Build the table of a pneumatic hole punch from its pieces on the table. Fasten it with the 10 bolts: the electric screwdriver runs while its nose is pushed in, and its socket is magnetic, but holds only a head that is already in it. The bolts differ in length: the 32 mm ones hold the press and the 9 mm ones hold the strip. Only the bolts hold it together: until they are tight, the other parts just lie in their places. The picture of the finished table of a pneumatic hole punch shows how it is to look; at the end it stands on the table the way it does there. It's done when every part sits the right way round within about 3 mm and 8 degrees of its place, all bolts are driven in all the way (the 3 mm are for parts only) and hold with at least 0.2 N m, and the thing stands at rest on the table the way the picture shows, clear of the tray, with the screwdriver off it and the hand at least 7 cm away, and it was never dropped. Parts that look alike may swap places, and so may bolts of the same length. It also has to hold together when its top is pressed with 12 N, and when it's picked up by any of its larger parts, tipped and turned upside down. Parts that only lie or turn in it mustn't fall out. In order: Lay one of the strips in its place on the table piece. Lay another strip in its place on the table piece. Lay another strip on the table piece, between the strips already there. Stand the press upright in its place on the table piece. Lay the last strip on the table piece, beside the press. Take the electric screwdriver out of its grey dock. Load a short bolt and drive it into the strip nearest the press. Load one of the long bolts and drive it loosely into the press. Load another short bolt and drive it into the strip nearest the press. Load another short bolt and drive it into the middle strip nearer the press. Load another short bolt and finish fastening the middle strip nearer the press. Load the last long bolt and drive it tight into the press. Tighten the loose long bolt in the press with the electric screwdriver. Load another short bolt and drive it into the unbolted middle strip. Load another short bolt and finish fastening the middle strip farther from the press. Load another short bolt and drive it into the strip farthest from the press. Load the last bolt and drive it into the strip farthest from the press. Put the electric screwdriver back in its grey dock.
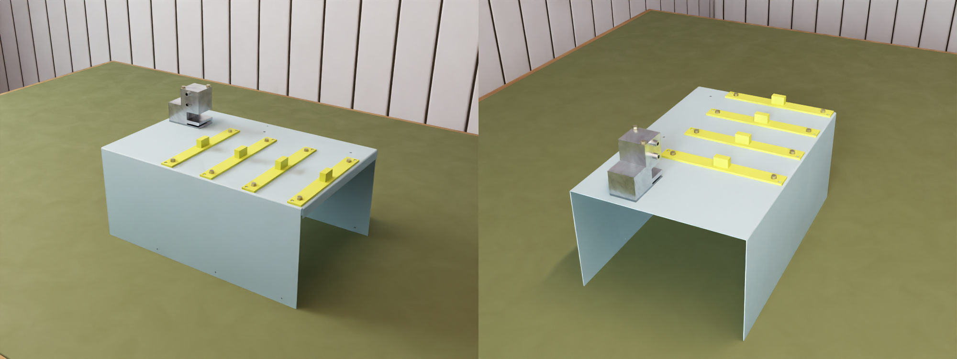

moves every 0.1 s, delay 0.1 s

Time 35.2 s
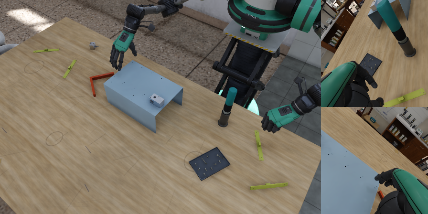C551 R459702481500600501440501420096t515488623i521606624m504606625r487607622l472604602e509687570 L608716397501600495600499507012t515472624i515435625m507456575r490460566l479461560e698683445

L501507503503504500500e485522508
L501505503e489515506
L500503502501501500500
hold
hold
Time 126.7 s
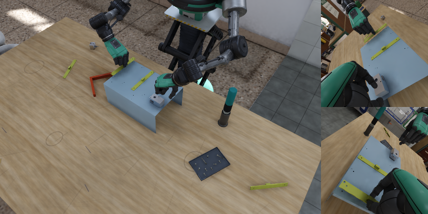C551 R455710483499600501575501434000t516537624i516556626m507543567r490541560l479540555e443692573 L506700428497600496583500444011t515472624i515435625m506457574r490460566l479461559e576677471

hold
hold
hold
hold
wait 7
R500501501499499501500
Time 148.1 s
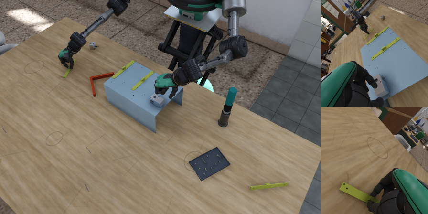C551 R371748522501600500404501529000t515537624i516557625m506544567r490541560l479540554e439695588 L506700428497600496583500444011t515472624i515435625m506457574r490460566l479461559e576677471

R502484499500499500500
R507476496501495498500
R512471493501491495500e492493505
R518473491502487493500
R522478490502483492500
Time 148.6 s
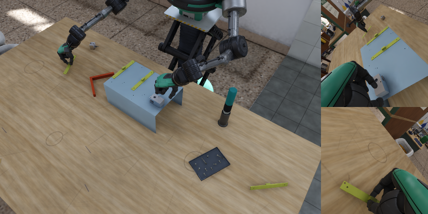C551 R374738520505600501402504521000t516537624i516557625m506544567r490541560l479540554e437693590 L506700428497600496583500444011t515472624i515435625m506457574r490460566l479461559e576677471

R527481487502479491500
R530481485502477491500
R530482484502477491500
R530483485501477492500
R535482484501474492500
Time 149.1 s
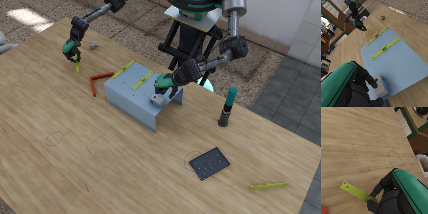C551 R389728512518598509403519484000t516537624i516557625m506544567r490541560l479540554e435692591 L506700428497600496583500444011t515472624i515435625m506457574r490460566l479461559e576677471

R540481483500471492500
R538482483500472493500
R534483484499474494500
R531485484499475494500
R532486484499474495500
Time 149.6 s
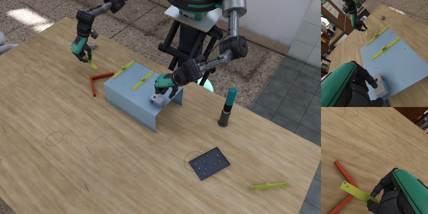C551 R407719504522596519425529441000t516537624i516557625m506544567r490541560l479540554e435691589 L506700428497600496583500444011t515472624i515435625m506457574r490460566l479461559e576677471

R536485483498471495500
R539482482497469495500
R538482481496469496500
R534484481495471497500
R530487484495474498500
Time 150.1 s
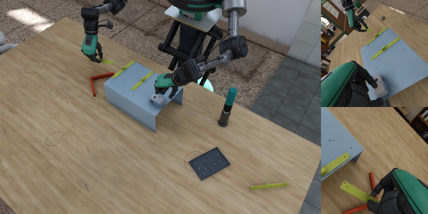C551 R426711494517595525467530410000t516537624i516557625m506544567r490541560l479540554e436689583 L506700428497600496583500444011t515472624i515435625m506457574r490460566l479461559e576677471

R528489485495476498500
R531489485495474498500
R535490484494471498500
R536492484493471499500
R535496485492472499500
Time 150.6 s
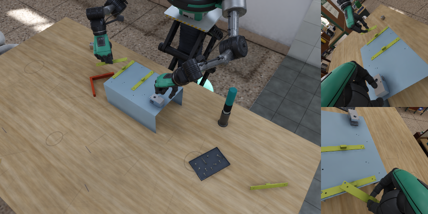C551 R442706485507597522515521403000t516537624i516557625m506544567r490541560l479540554e438688575 L506700428497600496583500444011t515472624i515435625m506457574r490460566l479461559e576677471

R531498487492475499500
R528499489492478499500
R529501489492477500500
R531504489491475500500
R528506490491477499500
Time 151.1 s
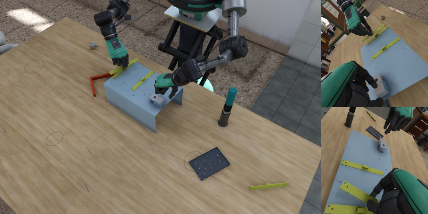C551 R458705478500600510556508418000t516537624i516557625m506544567r490541560l479540554e442689569 L506700428497600496583500444011t515472624i515435625m506457574r490460566l479461559e576677471

R523509491492482499500
R514513495495489500500
R507514498498495500500
R502509500
R500503500
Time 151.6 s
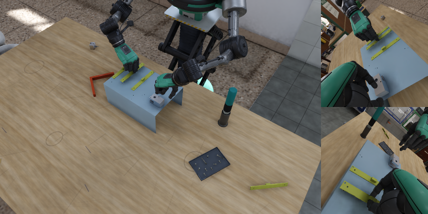C551 R467711474499600500574501432000t516537624i516557625m506544567r490541560l479540554e446691567 L506700428497600496583500444011t515472624i515435625m506457574r490460566l479461559e576677471

hold
hold
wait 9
R500501500499499500500
R501505501498497502500
R501507501497496503500
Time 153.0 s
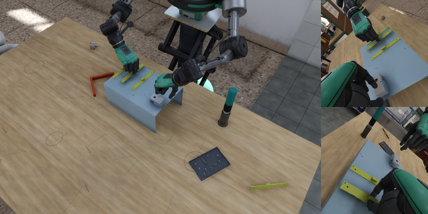C551 R466711474499600499574500433000t516537624i516557625m506544567r490541560l479540554e446691567 L506700428497600496583500444011t515472624i515435625m506457574r490460566l479461559e576677471

R501505501
R500502501
R501500502
R500500502
R498500501
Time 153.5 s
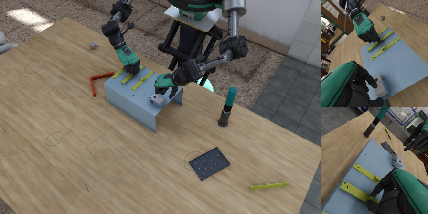C551 R467713474496600497576501435000t516537624i516557625m506544567r490541560l479540554e446692568 L506700428497600496583500444011t515472624i515435625m506457574r490460566l479461559e576677471

hold
R500500500t500502499
R502500500
R502500499t500502500
hold
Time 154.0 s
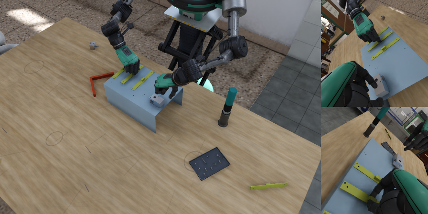C551 R467714474496600497576501435000t515537623i516557625m506544567r490541560l479540554e446692569 L506700428497600496583500444011t515472624i515435625m506457574r490460566l479461559e576677471

R502499500
hold
R501500500i501496499
R500501499
R500501499t500503499
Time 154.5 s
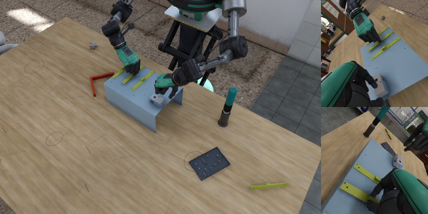C551 R467714474496600497576501435000t515537624i516557625m506544567r490541560l479540554e447692568 L506700428497600496583500444011t515472624i515435625m506457574r490460566l479461559e576677471

R499501500
R498500502
R498500503
hold
R501500500i500497499
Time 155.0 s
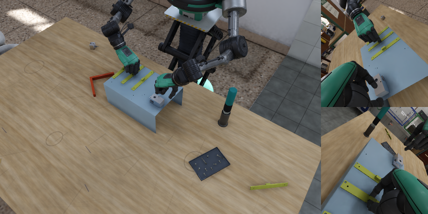C551 R466714475496600497576501435000t515537624i517557625m506544567r490541560l479540554e446693569 L506700428497600496583500444011t515472624i515435625m506457574r490460566l479461559e576677471

R503500499
R503500498
hold
R500500500
R499500501
R499501501
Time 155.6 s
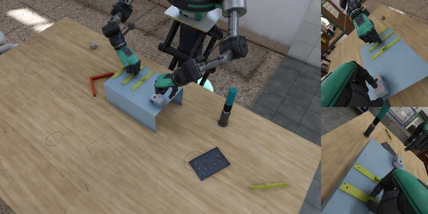C551 R467714474496600497576501435000t515537624i516557625m506544567r490541560l479540554e447693568 L506700428497600496583500444011t515472624i515435625m506457574r490460566l479461559e576677471

hold
hold
Rt501503499
hold
hold
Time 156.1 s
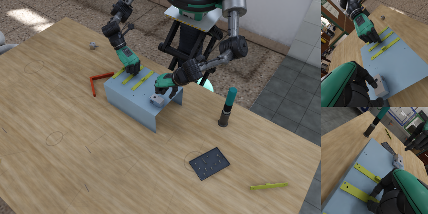C551 R467714474496600497576501435000t515537624i516557625m506544567r490541560l479540554e447693568 L506700428497600496583500444011t515472624i515435625m506457574r490460566l479461559e576677471

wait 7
R499500501
hold
R498499501
hold
R499499501
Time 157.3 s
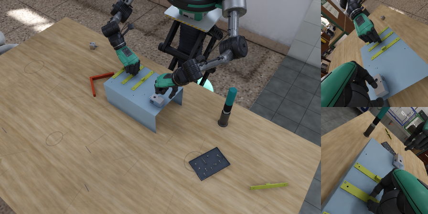C551 R467714474496600497576501435000t516537624i516557625m506544567r490541560l479540554e447693569 L506700428497600496583500444011t515472624i515435625m506457574r490460566l479461559e576677471

R499499501
hold
R501500500
R502501499
hold
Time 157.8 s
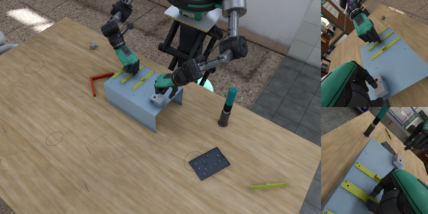C551 R466714475496600497576501435000t516537624i516557625m506544567r490541560l479540554e446693569 L506700428497600496583500444011t515472624i515435625m506457574r490460566l479461559e576677471

hold
R500501501
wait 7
Rt500501500i500499500
Rt500499500i500501500
hold
Rt500498500i500502500
Rt500497500i499503500
hold
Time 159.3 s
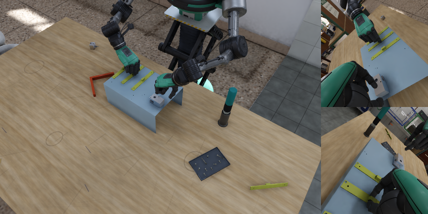C551 R467715475496600497576501435001t515536624i516558625m506544567r490541560l479540554e446693569 L506700428497600496583500444011t515472624i515435625m506457574r490460566l479461559e576677471

Ri499503500
Ri500501500
R500495500t501498500i500503500
R500488500i500501500
R497480496t500496500i500502500m500500502r500500502l500500502
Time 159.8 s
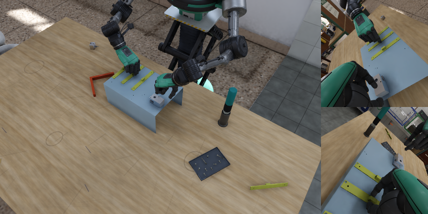C551 R466714475496600497576501435005t516533624i516562624m506544567r490541560l479540554e446693569 L506700428497600496583500444011t515472624i515435625m506457574r490460566l479461559e576677471

R493474490i499502501r500499503
R488473484t499497501i499503501m500500502
R483477480m500500502r500499503l500500502
R483483480m500500502r500500502
R486487484m500500502r500500502l500500502
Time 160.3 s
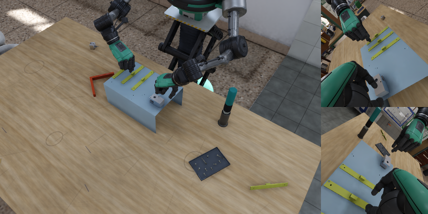C551 R461702468497600498576501435011t515529625i515565625m506544570r490540564l478540557e445685561 L506700428497600496583500444011t515472624i515435625m506457574r490460566l479461559e576677471

R491492491m500500502r500500502
R496496497m500500502
Rm500500502l501499501
Rm500500502
hold
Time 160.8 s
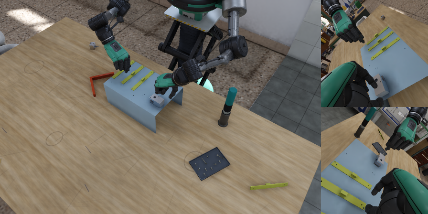C551 R458699464496600497576501435011t515529625i515565626m506544573r490540566l479539559e446680557 L506700428497600496583500444011t515472624i515435625m506457574r490460566l479461559e576677471

R500500500
Rm500500501
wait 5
R501501501
R503504504
R507508509501501499500
R510513513501502499500
R512516516502502499500
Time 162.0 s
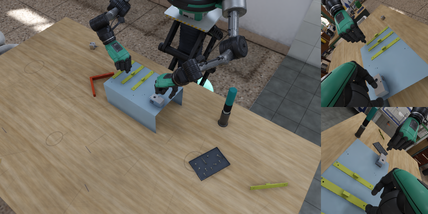C551 R459701466497600498576501435011t515529625i515565625m507544574r490540566l479539559e446682559 L506700428497600496583500444011t515472624i515435625m506457574r490460566l479461559e576677471

R514517517502502498500
R513516515502502498500t500501500i500499500
R510517512501502499500
R508516508t500502500
R504515504i500498500
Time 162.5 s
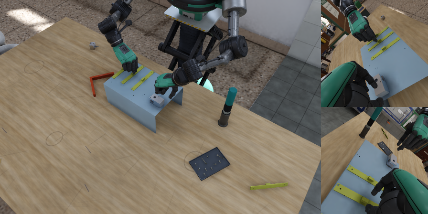C551 R465710473499600500573501432010t515529625i515565626m507544574r490540566l479539559e446690566 L506700428497600496583500444011t515472624i515435625m506457574r490460566l479461559e576677471

R501511501
R500506500
hold
hold
Rt500505500i501496500
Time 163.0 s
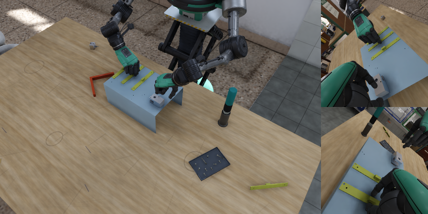C551 R466714474499600500573501432008t515531625i515563626m507544574r490540566l479539559e447693568 L506700428497600496583500444011t515472624i515435625m506457574r490460566l479461559e576677471

Rt500506500i501494500
Rt500506500
Rt499506500i500494500
Rt499506500i500494500
R500499500t500502499i501496500
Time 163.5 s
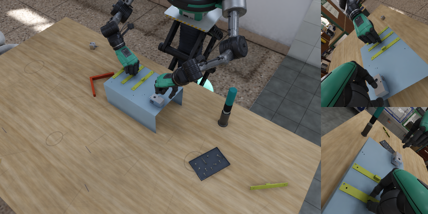C551 R467714474499600500573501432000t515536625i516557626m507544574r490540566l479539559e447692568 L506700428497600496583500444011t515472624i515435625m506457574r490460566l479461559e576677471

R499499500t501506497i501494497m500500499r500501499l500500499
R499499500t501507497m500500497r500500497l500500498
Rt501510498i501492498l500500497
Rm500500497r500500497
Rm500500497r500500497l500501498
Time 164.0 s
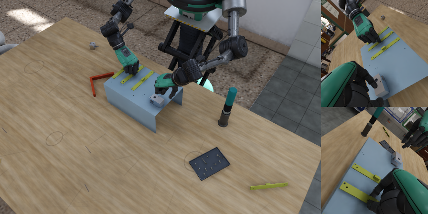C551 R466714474499600500573501432000t515538625i516556626m507544572r490540564l479539557e447692568 L506700428497600496583500444011t515472624i515435625m506457574r490460566l479461559e576677471

Ri501491497m500500497l500501498
Rm500500497r500501498
R500498501
R500496501
R501492501r499501499
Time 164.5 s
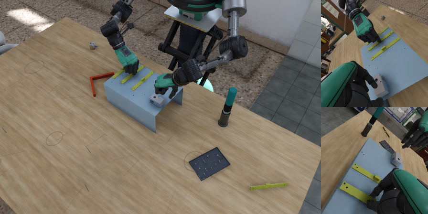C551 R466713474499600500573501432000t515538625i516556626m507544567r490541561l479540555e447692568 L506700428497600496583500444011t515472624i515435625m506457574r490460566l479461559e576677471

R501491501
R501493500
R500497500
hold
hold
hold
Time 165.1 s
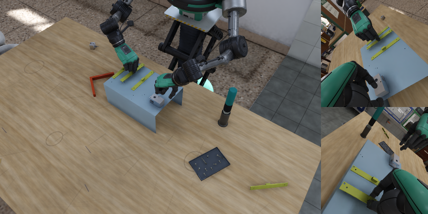C551 R466711475499600500573501432000t515538625i516556626m507544567r490541560l478540555e446691567 L506700428497600496583500444011t515472624i515435625m506457574r490460566l479461559e576677471

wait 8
R500500500
R501502500499499500500
R501503500498498501500
R501504500498497502500
R501503500498498502500
R501503500
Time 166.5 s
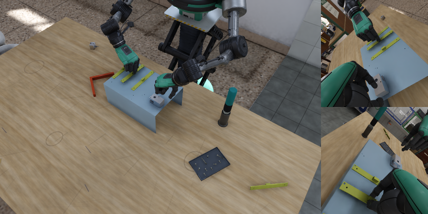C551 R467712474497600498575501434000t515538625i516556626m507544567r490541560l478540555e446692568 L506700428497600496583500444011t515472624i515435625m506457574r490460566l479461559e576677471

hold
R500501501
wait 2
R499500500
R500500500
R501500500
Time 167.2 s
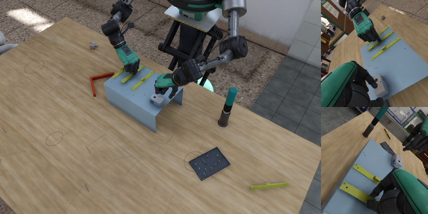C551 R467713475497600497575501434000t515538625i516556626m507544567r490541560l478540555e446692569 L506700428497600496583500444011t515472624i515435625m506457574r490460566l479461559e576677471

R501500499
R501500497
R502500498
R502500501
hold
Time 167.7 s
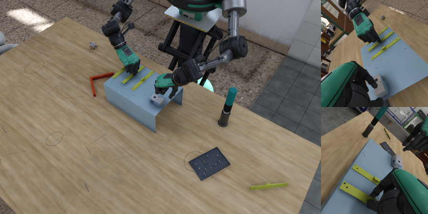C551 R467713474497600497575501434000t515538625i516556626m507544567r490541560l478540555e447692568 L506700428497600496583500444011t515472624i515435625m506457574r490460566l479461559e576677471

R499500500
R499501500
R499502500
R498501501
R498500502
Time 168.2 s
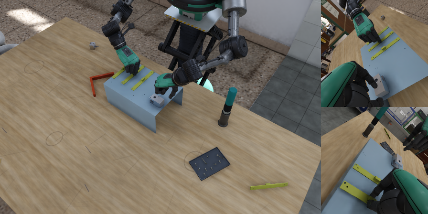C551 R467714474497600497575501434000t515538625i516556626m507544567r490541560l478540555e447693568 L506700428497600496583500444011t515472624i515435625m506457574r490460566l479461559e576677471

hold
hold
R502500499
hold
R502500499
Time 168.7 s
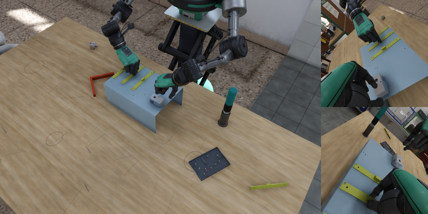C551 R467714474497600497575501434000t515538625i516556626m507544567r490541560l478540555e447693569 L506700428497600496583500444011t515472624i515435625m506457574r490460566l479461559e576677471

hold
R499500501
hold
hold
hold
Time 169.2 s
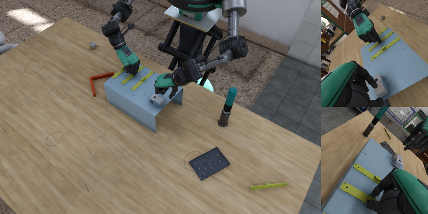C551 R467714474497600497575501434000t515538625i516556626m507544567r490541560l478540555e447693569 L506700428497600496583500444011t515472624i515435625m506457574r490460566l479461559e576677471

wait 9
Rt501508497
Rt501504499i501496499
Rt500499500i500501500
hold
Rt500499500i500502500
Rt500498500i500502500
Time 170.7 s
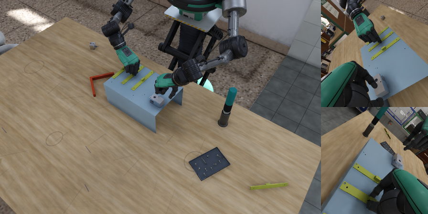C551 R467714474497600497575501434000t515536626i516557627m507544567r490541560l478540555e447693569 L506700428497600496583500444011t515472624i515435625m506457574r490460566l479461559e576677471

Rt500497500i499503500
Rt500492499i499507499m500500502r500500502l500500502
Rt500494499i499505499m500501503r500498503l501499503
Rt500497499m500501503r500498503
Rt500501500i500499500m500500502r500499503l501499503
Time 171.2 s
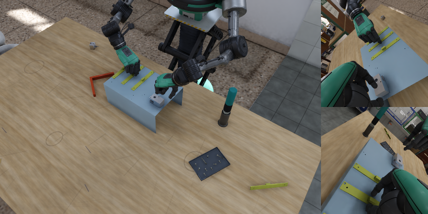C551 R467714474497600497575501434009t515530625i515563626m507544569r490541562l478540556e447693569 L506700428497600496583500444011t515472624i515435625m506457574r490460566l479461559e576677471

R500496501t501500500i500501500m500500502l500500502
R500489501t500501500i500500499r500500502
R497480496t500498500i500502500m499500502r500501502l500500501
R492473490i500502500
R487473483
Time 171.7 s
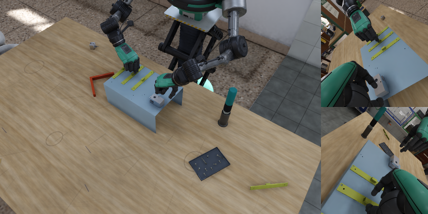C551 R466709473497600497575501434010t515529625i515564625m506545573r490540566l478539559e446691567 L506700428497600496583500444011t515472624i515435625m506457574r490460566l479461559e576677471

R482477479m500499501
R482483481
R485488486m500499501
R492493492
R496496496
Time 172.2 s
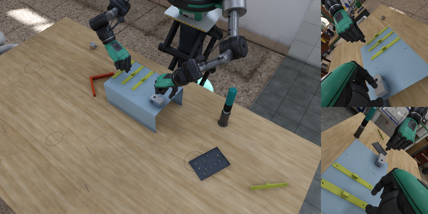C551 R458700465497600498575501434011t515528625i515565625m506544574r490540566l479539560e446681558 L506700428497600496583500444011t515472624i515435625m506457574r490460566l479461559e576677471

hold
hold
hold
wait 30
R499501503
R495502508500501498500
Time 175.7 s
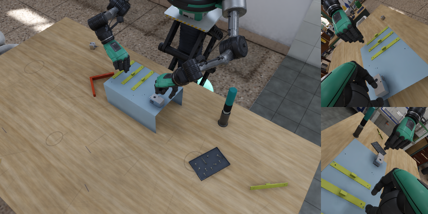C551 R457699464497600497575501434011t515528625i515565625m506543574r490540566l479539560e446680557 L506700428497600496583500444011t515472624i515435625m506457574r490460566l479461559e576677471

R488505516501504497500t500499500i499501500
R481508525502507495500
R477511533503509493500t500498500i500502500
R473513538503510492500i500502500e485516538
R471514541504510492500t500498500i500503500
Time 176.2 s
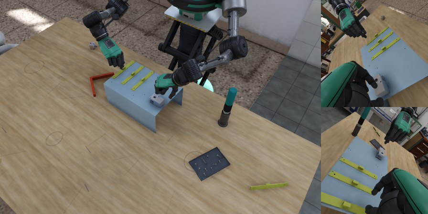C551 R450703476505600500568497426013t515527625i515566625m506543574r490540566l479539560e442686567 L506700428497600496583500444011t515472624i515435625m506457574r490460566l479461559e576677471

R471514541504510491500
R471514540504511491500t501498500i500502500
R472513539504511492500
R475511536503509493500t500498500i500502500
R479509531503507494500
